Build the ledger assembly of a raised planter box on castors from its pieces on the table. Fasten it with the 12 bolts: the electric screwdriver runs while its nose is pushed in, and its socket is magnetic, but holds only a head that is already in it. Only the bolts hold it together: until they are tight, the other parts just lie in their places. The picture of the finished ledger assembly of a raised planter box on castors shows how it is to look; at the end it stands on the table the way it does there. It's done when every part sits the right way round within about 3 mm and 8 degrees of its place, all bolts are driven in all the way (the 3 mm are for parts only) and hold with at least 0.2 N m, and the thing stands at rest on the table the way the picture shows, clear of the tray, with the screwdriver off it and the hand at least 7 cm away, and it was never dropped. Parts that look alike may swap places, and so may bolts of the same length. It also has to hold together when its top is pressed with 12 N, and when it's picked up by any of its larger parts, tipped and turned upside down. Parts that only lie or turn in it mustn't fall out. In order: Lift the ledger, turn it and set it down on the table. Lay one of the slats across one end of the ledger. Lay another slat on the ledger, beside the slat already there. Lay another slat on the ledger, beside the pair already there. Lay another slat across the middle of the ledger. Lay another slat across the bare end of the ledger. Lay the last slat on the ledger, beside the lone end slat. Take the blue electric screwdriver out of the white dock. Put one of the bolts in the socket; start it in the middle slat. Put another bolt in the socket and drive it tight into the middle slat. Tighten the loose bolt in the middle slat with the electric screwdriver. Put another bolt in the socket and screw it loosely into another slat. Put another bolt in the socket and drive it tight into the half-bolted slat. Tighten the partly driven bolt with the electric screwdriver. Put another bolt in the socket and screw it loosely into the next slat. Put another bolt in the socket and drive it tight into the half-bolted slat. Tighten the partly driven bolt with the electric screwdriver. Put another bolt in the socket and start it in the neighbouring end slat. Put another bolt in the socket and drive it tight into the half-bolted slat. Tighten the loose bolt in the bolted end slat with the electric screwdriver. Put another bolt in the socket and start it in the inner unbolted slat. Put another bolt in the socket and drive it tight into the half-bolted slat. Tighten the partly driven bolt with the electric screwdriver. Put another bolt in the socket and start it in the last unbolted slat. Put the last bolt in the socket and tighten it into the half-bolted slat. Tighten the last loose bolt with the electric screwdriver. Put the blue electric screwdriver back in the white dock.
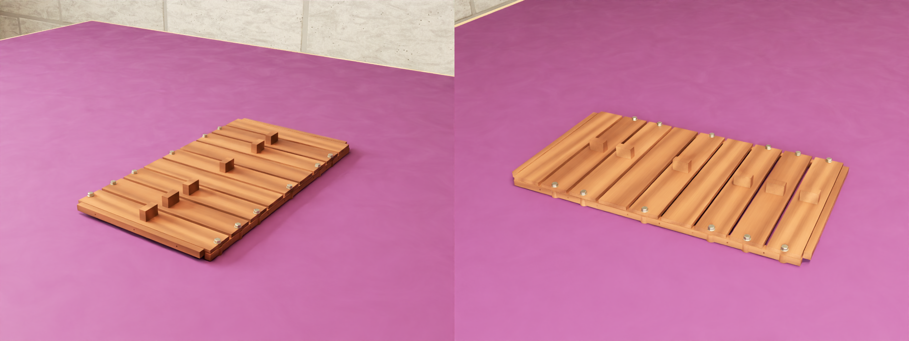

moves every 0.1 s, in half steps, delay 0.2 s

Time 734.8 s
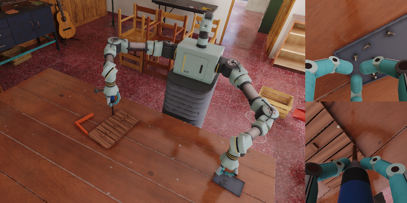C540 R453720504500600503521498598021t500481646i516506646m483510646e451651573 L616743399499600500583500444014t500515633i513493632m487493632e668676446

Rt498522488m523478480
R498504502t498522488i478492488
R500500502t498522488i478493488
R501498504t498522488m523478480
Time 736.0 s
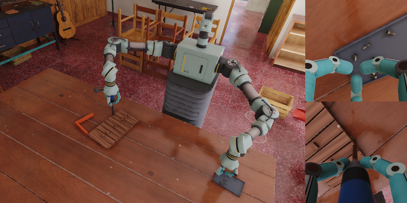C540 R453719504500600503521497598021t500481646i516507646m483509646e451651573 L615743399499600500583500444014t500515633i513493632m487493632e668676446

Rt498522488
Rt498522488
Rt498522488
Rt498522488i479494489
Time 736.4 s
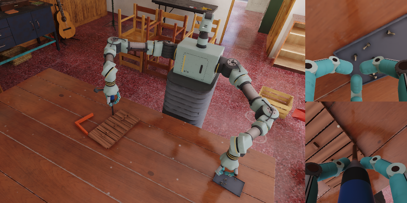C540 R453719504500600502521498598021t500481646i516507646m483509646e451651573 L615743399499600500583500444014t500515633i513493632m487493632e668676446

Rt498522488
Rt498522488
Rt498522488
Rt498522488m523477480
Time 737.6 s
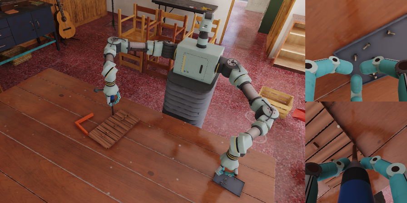C540 R453719504500600503521498598021t500481646i516508646m482508646e451651573 L615743399499600500583500444014t500515633i513493632m487493632e668676446

Rt498522488
Rt498522488
Rt498522488
Rt498522488
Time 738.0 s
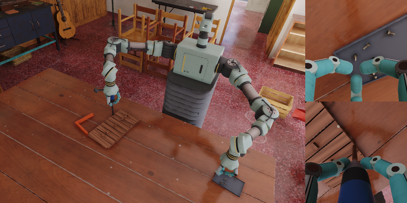C540 R453719504500600503521498598021t500481646i515508646m482508646e451651573 L615743399499600500583500444014t500515633i513493632m487493632e668676446

Rt498522488
Rt498522488
Rt498522488
Rt498522488
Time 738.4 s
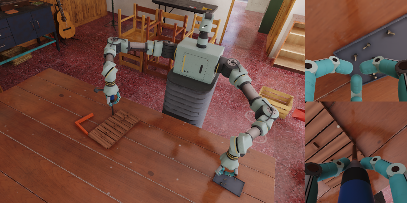C540 R453719504500600503521498598021t500481646i515508646m482508646e451651573 L615743399499600500583500444014t500515633i513493632m487493632e668676446

Rt498522488
Rt498522488
Rt498522488
Rt498522488
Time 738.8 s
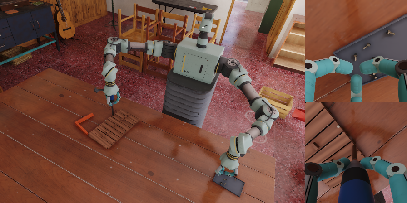C540 R453719504500600503521498598021t500481646i515508646m482508646e451651573 L615743399499600500583500444014t500515633i513493632m487493632e668676446

Rt498522488
Rt498522488
Rt498522488
Rt498522488
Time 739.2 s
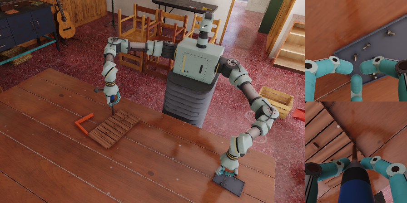C540 R453719504500600503521498598021t500481646i515508646m482508646e451651573 L615743399499600500583500444014t500515633i513493632m487493632e668676446

Rt498522488
Rt498522488
Rt498522488
Rt498522488
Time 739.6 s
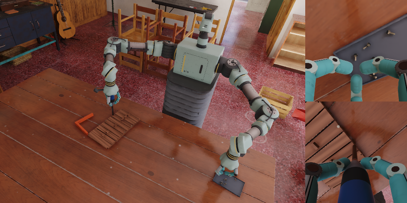C540 R453719504500600503521498598021t500481646i515508646m482508646e451651573 L615743399499600500583500444014t500515633i513493632m487493632e668676446

Rt498522488
Rt498522488
Rt498522488
Rt498522488
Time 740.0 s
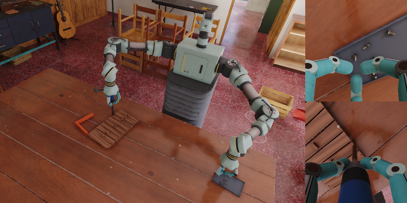C540 R453719504500600503521498598021t500481646i515508646m482508646e451651573 L615743399499600500583500444014t500515633i513493632m487493632e668676446

Rt498522488
Rt498522488
Rt498522488
Rt498522488
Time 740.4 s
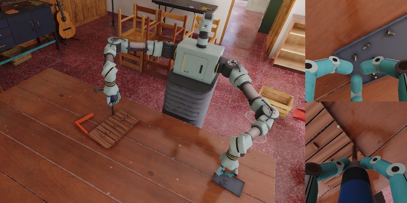C540 R453719504500600503521498598021t500481646i515508646m482508646e451651573 L615743399499600500583500444014t500515633i513493632m487493632e668676446

Rt498522488
Rt498522488
Rt498522488
Rt498522488
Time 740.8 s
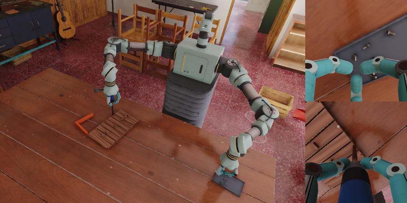C540 R453719504500600503521498598021t500481646i515508646m482508646e451651573 L615743399499600500583500444014t500515633i513493632m487493632e668676446

Rt498522488
Rt498522488
Rt498522488
Rt498522488
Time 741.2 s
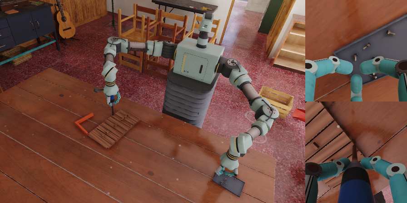C540 R453719504500600503521498598021t500481646i515508646m482508646e451651573 L615743399499600500583500444014t500515633i513493632m487493632e668676446

Rt498522488
Rt498522488
Rt498522488
Rt498522488
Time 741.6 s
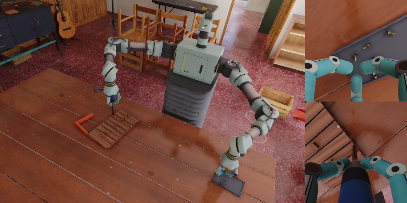C540 R453719504500600503521498598021t500481646i515508646m482508646e451651573 L615743399499600500583500444014t500515633i513493632m487493632e668676446

Rt498522488
Rt498522488
Rt498522488
Rt498522488
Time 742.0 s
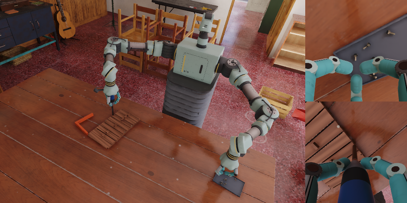C540 R453719504500600503521498598021t500481646i515508646m482508646e451651573 L615743399499600500583500444014t500515633i513493632m487493632e668676446

Rt498522488
Rt498522488
Rt498522488
Rt498522488i479494489
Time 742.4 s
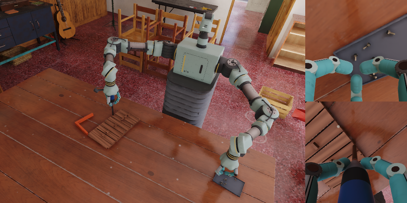C540 R453719504500600503521498598021t500481646i515508646m482508646e451651573 L615743399499600500583500444014t500515633i513493632m487493632e668676446

Rt498522488
Rt498522488
Rt498522488
Rt498522488
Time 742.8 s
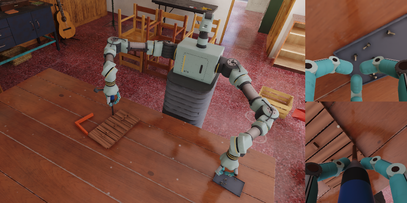C540 R453719504500600503521498598021t500481646i515508646m482508646e451651573 L615743399499600500583500444014t500515633i513493632m487493632e668676446

Rt498522488
Rt498522488
Rt498522488
Rt498522488
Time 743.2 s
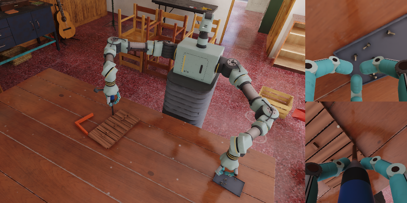C540 R453719504500600503521498598021t500481646i515508646m482508646e451651573 L615743399499600500583500444014t500515633i513493632m487493632e668676446

Rt498522488
R502498502500500502500t498522488
R506498499503500506500t498522488
R511498494508500509500t498522488
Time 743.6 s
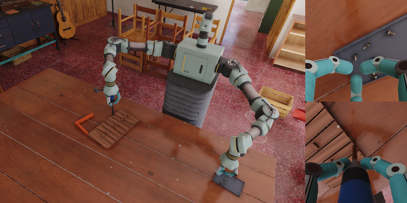C540 R453719504500600503521498598021t500481646i515508646m482508646e451651573 L615743399499600500583500444014t500515633i513493632m487493632e668676446

R518498489513500516500t498522488
R526500484516500522500t498522488i480494489
R533504478521500529500t498521488
R537506476524500533500t498522488
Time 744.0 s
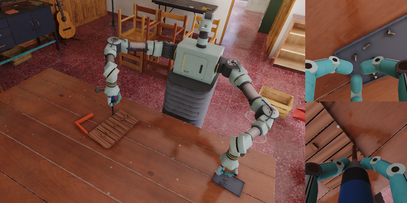C540 R454719503496600506521495598021t500481646i515508646m482508646e452650570 L615743399499600500583500444014t500515633i513493632m487493632e668676446

R536508474524500535500t498522488
R535510476524500533500t498522488
R531512481521500529500t498522488i480493489
R526510486518500523500t498522487
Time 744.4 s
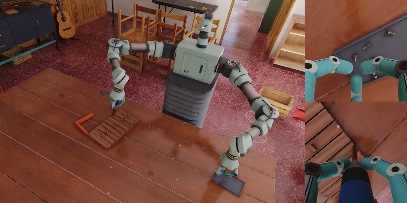C540 R459720500478596518523487596021t500481646i515508646m482508646e455647556 L615743399499600500583500444014t500515633i513493632m487493632e668676446

R519506491513500516500t498522487
R512498496508500511500t498522488
R508490499t498521489
R506484499t498521489
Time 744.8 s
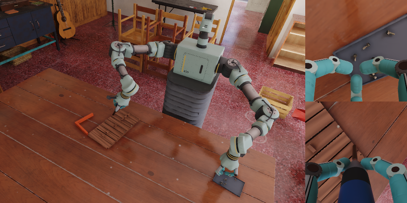C540 R463722496463588529525479595021t500481646i515508646m482508646e460645542 L616743399499600500583500444014t500515633i513493632m487493632e668676446

R506482499t498522488
R504484499t498522487i481492489
Rt498522488
Rt498522488i481491489
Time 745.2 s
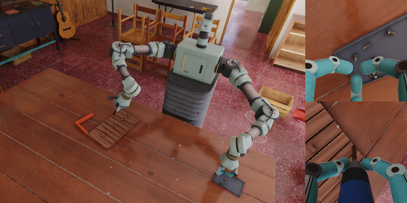C540 R464721496461587531526479594022t500481646i514509646m481507646e462644539 L615743399499600500583500444014t500515633i513493632m487493632e669676446

Rt498522488m526480480
Rt498522488
Rt498522488
Rt498522488
Rt498522488
Rt498522488i482490489
Rt498522488
Rt498522488
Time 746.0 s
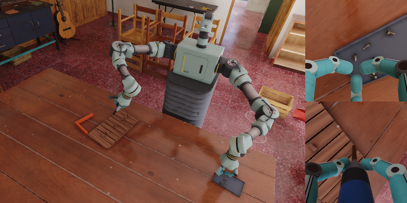C540 R464720496461587530526479594021t500481646i514509646m481507646e462643539 L615743399499600500583500444014t500515633i513493632m487493632e669676446

Rt498522488
Rt498522488i481490488
Rt498522488
Rt498522488
Rt498522488m526481480
Rt498522488
Rt498522488
Rt498522488i482489488m527481480
Rt498522488
Rt498522488
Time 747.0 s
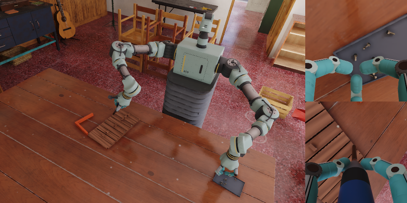C540 R464720496461587531526479594021t500481646i514508646m481507646e462643539 L615743399499600500583500444014t500515633i513493632m487493632e669676446

Rt498522488m527480479
Rt498522488
Rt498522488
Rt498522488m527481480
Rt498522488
Rt498522488m527481479
Rt498522488
Rt498522488
Rt498522488
Rt498522488
Rt498522488i481489488
Rt498522488
Rt498522488
Rt498522488
Rt498522488i482488488
Rt498522488
Rt498522488
Rt498522488
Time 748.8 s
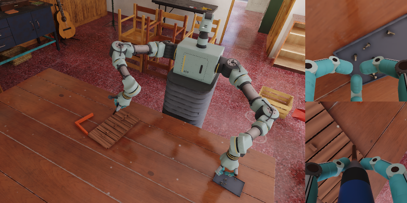C540 R464720496461587530526479594021t500481646i515508646m481507646e462643539 L615743399499600500583500444014t500515633i513493632m487493632e669676446

Rt498522488m528481479
Rt498522488
Rt498522488
Rt498522488
Rt498522488
Rt498522488
Rt498522488
Rt498522488
Rt498522488
Rt498522488
Rt498522488
Rt498522488
Rt498522488
Rt498522488
Rt498522488
Rt498522488
Rt498522488
Rt498522488
Rt498522488
Rt498522488
Rt498522488
Rt498522488
Rt498522488
Rt498522488
R500494502t498522488
R500488502t498522488i482488488
R502480502498500498500t498522488
R508470497497500496500t498522488
R515464493495500493500t498522488
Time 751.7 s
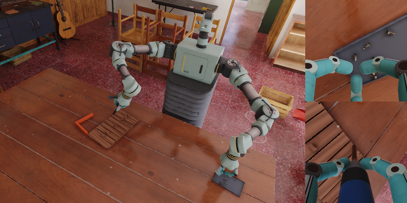C540 R464719496461587530526479594021t500481646i515508646m481508646e462643539 L615743399499600500583500444014t500515633i513493632m487493632e669676446

R528462483490500486500t498522488
R538466473484500478500t498522488
R553476465479500471500t498522488
R560486458476500467500t498522488
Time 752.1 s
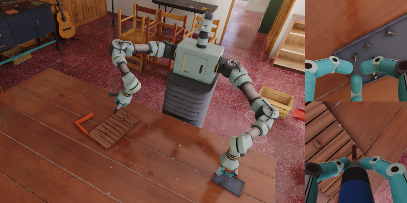C540 R466715494465589528525480595021t500481646i515508646m481508646e462641541 L615743399499600500583500444014t500515633i513493632m487493632e669676446

R564492457474500466500t498522488
R564494457474500466500t498522488
R555500465477500469500t498522488
R546506472482500475500t498522488
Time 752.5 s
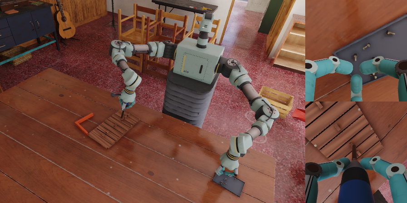C540 R476712487481597516522488597021t500481646i515508646m481508646e460643542 L615743399499600500583500444014t500515633i513493632m487493632e669676446

R530514483487500482500t498522488
R519518491t498522488
R508518497t498522488
R504514499t498522488
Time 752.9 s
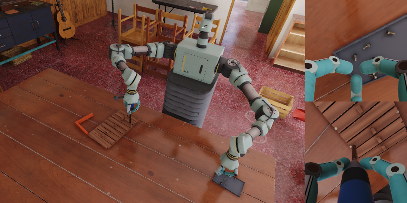C540 R485714481497600505521496598021t500481646i515508646m481508646e459649543 L615743399499600500583500444014t500515633i513493632m487493632e669676446

Rt498522488
R500500502t498522488
Rt498522488
Rt498522488
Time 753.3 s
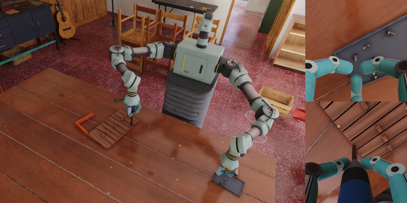C540 R486717480499600503521497598021t500481646i515508646m481508646e459652543 L615743399499600500583500444014t500515633i513493632m487493632e669676446

Rt498522488i482487488
Rt498522488
Rt498522488m528481478
Rt498522488
Rt498522488
Rt498522488
Rt498522488
Rt498522488
Rt498522488
Rt498522488
Rt498522488
Rt498522488i481488488
Rt498522488
Rt498522488
Rt498522488m528481479
Rt498522488
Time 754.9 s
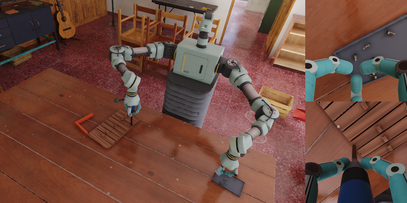C540 R486717480499600503521497598021t500481646i515508646m482508646e459652543 L615743399499600500583500444014t500515633i513493632m487493632e669676446

Rt498522488
Rt498522488
Rt498522488
Rt498522488
Rt498522488
Rt498522488
Rt498522488
Rt498522488
Rt498522488
Rt498522488
Rt498522488
Rt498522488
Rt498522488
Rt498522488
Rt498522488
Rt498522488
Rt498522488
Rt498522488
Rt498522488
Rt498522488
Rt498522488
Rt498522488
Rt498522488
Rt498522488
Rt498522488
Rt498522488
Rt498522488
Rt498522488
Rt498522488
Rt498522488
Rt498522488
Rt498522488
Rt498522488
Rt498522488
Rt498522488
Rt498522488
Rt498522488
Rt498522488
Rt498522488
Rt498522488
Rt498522488
Rt498522488
Rt498522488
Rt498522488
Rt498522488
Rt498522488
Rt498522488
Rt498522488
Rt498522488
Rt498522488
Rt498522488
Rt498522488
Rt498522488
Rt498522488
Rt498522488
Rt498522488
Rt498522488
Rt498522488
Rt498522488
Rt498522488
Rt498522488
Rt498522488
Rt498522488
Rt498522488
Rt498522488
Rt498522488
Rt498522488
Rt498522488
Rt498522488
Rt498522488
Rt498522488
Rt498522488
Rt498522488
Rt498522488
Rt498522488
Rt498522488
Rt498522488
Rt498522488
Rt498522488
Rt498522488
Rt498522488
Rt498522488
R503498504t498522488
R505500503t498522488
R505504503t498522488
R502504502t498522488
R500506502t498522488
R501506504t498522488
R501508504t498522487
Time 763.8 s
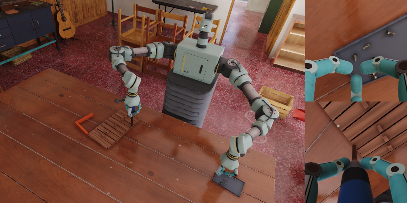C540 R487718480499600503521497598021t500481646i515508646m482508646e459653543 L615743399499600500583500444014t500515633i513493632m487493632e669676446

R501508504t498522487
R498508502t498522488
Rt498521488
Rt498522488m527481479
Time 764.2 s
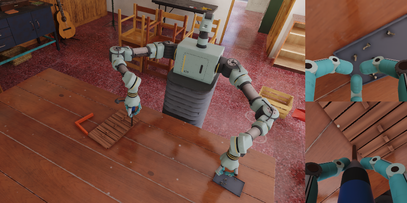C540 R487719480498600503521497598021t500481646i515508646m482508646e459653543 L616743399499600500583500444014t500515633i513493632m487493632e668676446

R501502504t498523487
Rt498522487
Rt498522488
R501504504t498522488
